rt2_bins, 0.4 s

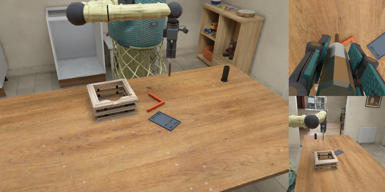R 658 -147 293, 0 2 -100, 82 -57 -1, 31. Base. Camera 1705 -862 816, -74 39 -54, 46 89 1

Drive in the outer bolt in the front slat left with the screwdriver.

0 130 57 128 128 129 102 254 128 128 128
